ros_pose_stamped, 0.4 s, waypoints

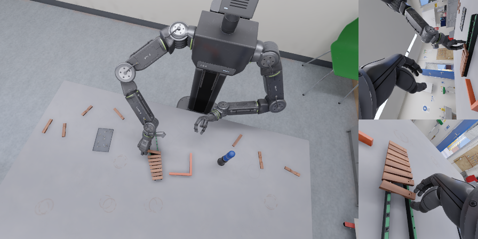R 542 -269 32, -1 -1 -100, 98 -22 -1, 22, tips 13 22 104, 20 57 106, 5 57 105, -8 34 55, -18 33 50. L 401 -1 172, 95 -13 -29, -8 78 -62, 25, tips 13 -20 105, 20 -58 105, 6 -58 106, -8 -34 56, -18 -33 50. Base. Camera 781 -70 1137, -40 -5 -92, -24 97 5
right_pose: {position: {x: 0.5418, y: -0.2688, z: 0.0319}, orientation: {x: 0.781, y: 0.624, z: -0.009, w: 0.001}}
right_gripper: {position: 0.0217}
right_thumb: {thumb_x: 0.0127, thumb_y: 0.0224, thumb_z: 0.1042}
right_index: {index_x: 0.0196, index_y: 0.0569, index_z: 0.1057}
right_middle: {middle_x: 0.0047, middle_y: 0.0565, middle_z: 0.1054}
right_ring: {ring_x: -0.0081, ring_y: 0.0338, ring_z: 0.0550}
right_little: {little_x: -0.0182, little_y: 0.0328, little_z: 0.0496}
left_pose: {position: {x: 0.4013, y: -0.0010, z: 0.1716}, orientation: {x: -0.223, y: 0.772, z: -0.242, w: 0.544}}
left_gripper: {position: 0.0252}
left_thumb: {thumb_x: 0.0125, thumb_y: -0.0205, thumb_z: 0.1046}
left_index: {index_x: 0.0198, index_y: -0.0581, index_z: 0.1053}
left_middle: {middle_x: 0.0056, middle_y: -0.0584, middle_z: 0.1056}
left_ring: {ring_x: -0.0082, ring_y: -0.0336, ring_z: 0.0556}
left_little: {little_x: -0.0175, little_y: -0.0331, little_z: 0.0498}
base: {forward: 0.0000, left: 0.0000, turn_left: 0.000}

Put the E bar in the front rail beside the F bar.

right_pose: {position: {x: 0.5629, y: -0.2661, z: 0.0310}, orientation: {x: 0.797, y: 0.604, z: -0.004, w: -0.001}}
right_gripper: {position: 0.0219}
right_thumb: {thumb_x: 0.0123, thumb_y: 0.0226, thumb_z: 0.1042}
right_middle: {middle_x: 0.0047, middle_y: 0.0562, middle_z: 0.1054}
right_ring: {ring_x: -0.0082, ring_y: 0.0340, ring_z: 0.0551}
right_little: {little_x: -0.0181, little_y: 0.0328, little_z: 0.0496}
left_pose: {position: {x: 0.4013, y: -0.0011, z: 0.1716}, orientation: {x: -0.223, y: 0.772, z: -0.242, w: 0.544}}
left_gripper: {position: 0.0253}
left_thumb: {thumb_x: 0.0126, thumb_y: -0.0203, thumb_z: 0.1046}
left_index: {index_x: 0.0196, index_y: -0.0578, index_z: 0.1051}
left_middle: {middle_x: 0.0056, middle_y: -0.0585, middle_z: 0.1055}
left_ring: {ring_x: -0.0082, ring_y: -0.0339, ring_z: 0.0549}
left_little: {little_x: -0.0174, little_y: -0.0331, little_z: 0.0499}
base: {forward: -0.0001, left: 0.0002, turn_left: 0.001}
